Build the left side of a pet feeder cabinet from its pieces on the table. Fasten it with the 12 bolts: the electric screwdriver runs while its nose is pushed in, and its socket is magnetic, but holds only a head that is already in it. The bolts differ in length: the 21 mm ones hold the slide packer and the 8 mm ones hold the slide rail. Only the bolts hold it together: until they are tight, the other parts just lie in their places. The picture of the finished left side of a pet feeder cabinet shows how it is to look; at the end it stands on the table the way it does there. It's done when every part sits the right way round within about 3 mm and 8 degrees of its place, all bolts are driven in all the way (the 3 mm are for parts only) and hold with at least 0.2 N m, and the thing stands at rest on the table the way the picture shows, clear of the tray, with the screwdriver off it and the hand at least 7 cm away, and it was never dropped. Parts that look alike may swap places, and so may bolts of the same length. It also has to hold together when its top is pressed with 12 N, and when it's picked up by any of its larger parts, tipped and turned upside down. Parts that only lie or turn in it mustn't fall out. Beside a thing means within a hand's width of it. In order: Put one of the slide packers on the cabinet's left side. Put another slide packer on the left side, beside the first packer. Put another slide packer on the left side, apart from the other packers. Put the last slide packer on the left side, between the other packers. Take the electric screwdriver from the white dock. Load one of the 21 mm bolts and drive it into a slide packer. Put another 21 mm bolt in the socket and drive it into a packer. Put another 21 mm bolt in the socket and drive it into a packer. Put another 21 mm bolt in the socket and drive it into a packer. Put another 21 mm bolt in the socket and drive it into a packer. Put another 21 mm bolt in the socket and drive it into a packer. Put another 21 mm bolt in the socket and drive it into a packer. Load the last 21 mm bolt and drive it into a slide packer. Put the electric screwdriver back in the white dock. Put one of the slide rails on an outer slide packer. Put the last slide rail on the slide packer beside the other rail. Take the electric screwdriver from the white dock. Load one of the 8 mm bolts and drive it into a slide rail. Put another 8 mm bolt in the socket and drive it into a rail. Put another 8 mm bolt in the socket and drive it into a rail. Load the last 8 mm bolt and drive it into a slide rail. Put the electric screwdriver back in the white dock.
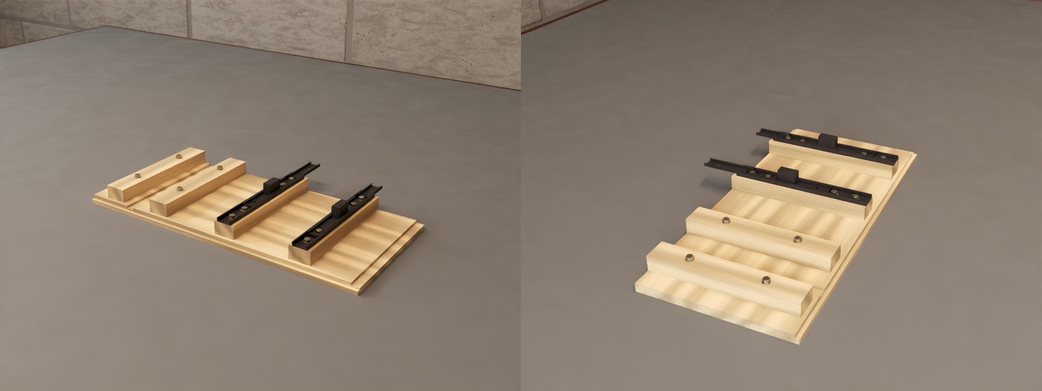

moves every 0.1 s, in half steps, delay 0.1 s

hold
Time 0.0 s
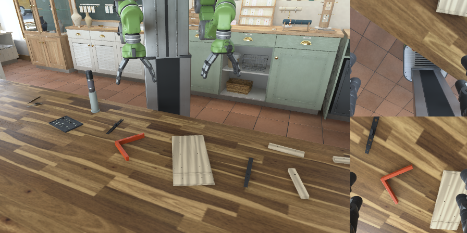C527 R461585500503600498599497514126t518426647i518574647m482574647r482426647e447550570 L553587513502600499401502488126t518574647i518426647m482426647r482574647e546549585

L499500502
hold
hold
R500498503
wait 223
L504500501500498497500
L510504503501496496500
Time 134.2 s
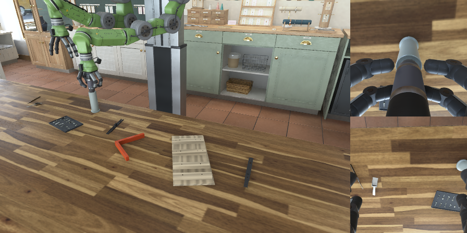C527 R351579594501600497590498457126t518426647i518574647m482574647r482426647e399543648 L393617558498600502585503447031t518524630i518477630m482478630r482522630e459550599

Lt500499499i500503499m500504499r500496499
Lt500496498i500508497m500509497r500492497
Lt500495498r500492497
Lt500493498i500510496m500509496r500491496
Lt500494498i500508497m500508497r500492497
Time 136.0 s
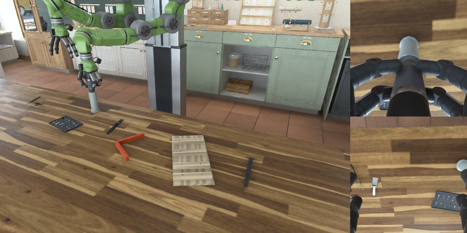C527 R351578594501600497590498457126t518426647i518574647m482574647r482426647e399543648 L392617558498600502585503447014t518515628i518486629m482486629r482514629e459550599

L506488502
L506468502i500510496
L506444502i500510495
L506422502r500489494
L504412501
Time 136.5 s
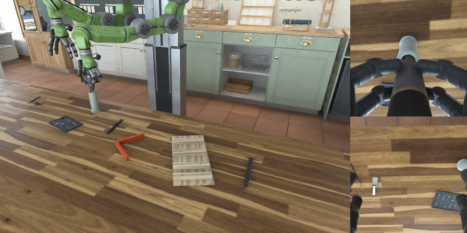C527 R351579594501600497590497457126t518426647i518574647m482574647r482426647e399543648 L393608558498600502585503447013t519515629i518486630m482487630r482514630e460546599

L503408500
L501408498e489456491
L500410500
L502422501
L502440501
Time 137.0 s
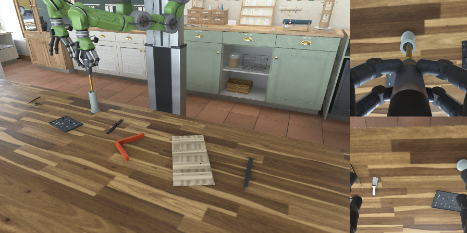C527 R351579594501600497590497457126t518426647i518574647m482574647r482426647e399543648 L393587558498600502585503447013t519515629i518486630m482487630r482514630e459536599

L503462502
L504480501
hold
hold
hold
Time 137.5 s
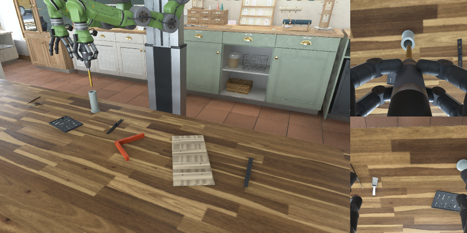C527 R351579594501600497590498457126t518426647i518574647m482574647r482426647e399543648 L393582558499600502585502447013t519515629i518486630m482487630r482514630e458533598

hold
hold
hold
hold
hold
hold
hold
Lm500509495
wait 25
Lm500509496
hold
hold
hold
hold
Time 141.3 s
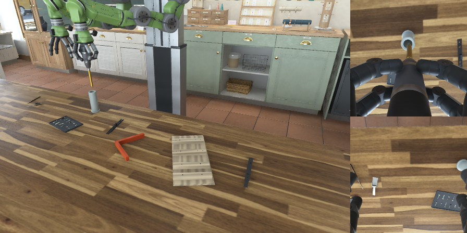C527 R351579594501600497590497457126t518426647i518574647m482574647r482426647e399543648 L393583558499600502585502447013t519515629i518486630m482487630r482514630e458533598

hold
hold
hold
hold
hold
hold
hold
Lr500489493
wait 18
Li500510494
hold
hold
hold
hold
hold
hold
hold
hold
hold
hold
hold
hold
hold
R508504499500502500500t500505500i500495500m500495500r500505500 L511498499
R515516497501504498500 L524500496
R530534491501506498500t500510500i500490500m500490500r500510500 L546502488
R544552483504510498500t500510500i500489500m500489500r500511500 L570506479
R554566477504514498500t500509500i500489500m500489500r500511500 L588510473
R558572475505514497500t500507500i500489500m500489500r500511500 L596510469501500498500
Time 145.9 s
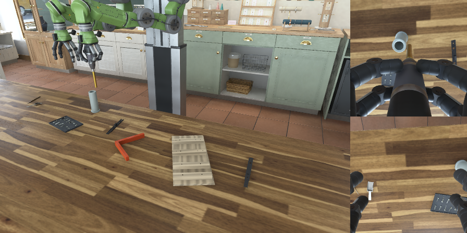C527 R356586592502600498588497453110t518437647i518563647m482563647r482437647e401546648 L401584555498600502585502447013t519515629i518486630m482487630r482514630e464535599

R560574476505514497500t500505500i500489500m500489500r500511500 L599510468
R560576476504516495500t500505500i500489500m500489500r500511500e516542492 L598510470
R552568480502514497500t500506500i500489497m500489497r500511497 L596512472
R542554485502510497500t500508499i500489492m500489492r500511492 L594512472
R529532490501506498500t500509499i500488486m500488486r500512486 L593508469
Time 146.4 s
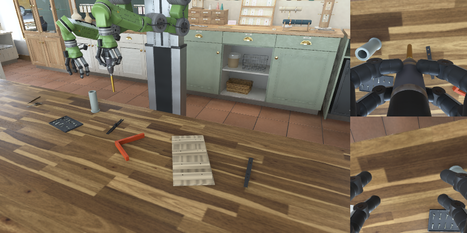C527 R371605585506600503581497441083t518447647i518546646m482546646r482454646e406556647 L425587547498600502585503447013t519515629i518486630m482487630r482514630e479542600

R517520495500504500500t500509497i500488487m500488487r500512487 L596512469
Rt500509493i500489492m500489492r500511492 L596510469e538528500
R503500502t500509490i500489497m500489497r500510497 L595510470
Rt500512487i500491499m500490499r500510499 L594510472
Rt500510491i500488499m500488499r500512499 L595508470
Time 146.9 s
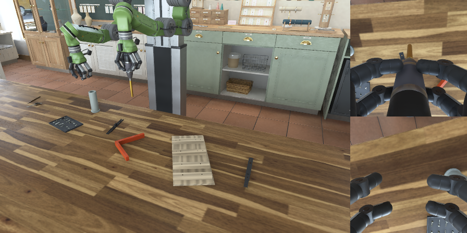C527 R375610584506600503579497439045t518464638i518525631m482525631r482474631e407559647 L452591538498600502585503447013t519515629i518486629m482487630r482514630e492548601

Rt500508495i500489499m500489499r500511499 L596512472
Rt500506499i500495500m500495500r500505500 L598512470
Rt500505500i500496500m500496500r500504500 L594512472
Rt500507500 L589510474e526522487
Rt500507500e500494497 L572506480
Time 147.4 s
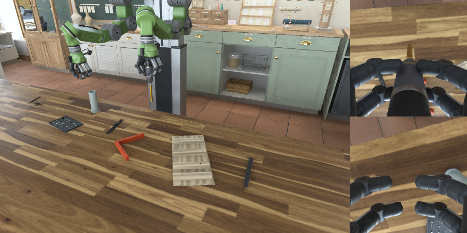C527 R375610584506600503579497439022t518476631i518515631m482514631r482485631e407559647 L476595530498600503585503447013t519515629i518486629m482487630r482514630e500552600

Rt500507500 L550504486
Rt500506500 L527498491
Rt500501500i500499500m500499500r500501500
Rt500503498i500494497m500494497r500506497 L502496501
Rt500506496i500489494m500489494r500511494
